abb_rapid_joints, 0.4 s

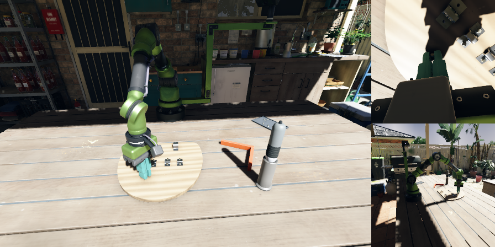R joints 14 44 7 85 -23 60 108, 489 -78 30, 0 0 -100, -77 63 0, 6. Camera 906 29 422, -88 5 -47, 7 100 -2
MoveAbsJ [14.0,44.2,7.3,84.5,-22.6,60.4,108.5], vmax, fine, tool0;
g_MoveTo 6.2;

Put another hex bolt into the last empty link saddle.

MoveAbsJ [13.9,45.1,7.0,84.6,-22.2,59.2,109.2], vmax, fine, tool0;
g_MoveTo 5.2;
